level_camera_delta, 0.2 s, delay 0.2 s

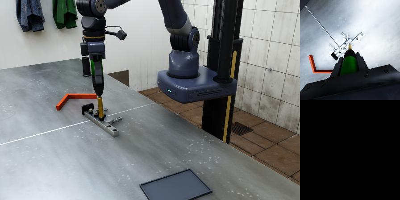R -169 280 848, 0 100 0, 26 0 -97, 36. Base. Camera 1218, 0 39 92, 100 0 0

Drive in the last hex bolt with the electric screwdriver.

R500503500500500500464 B500500500
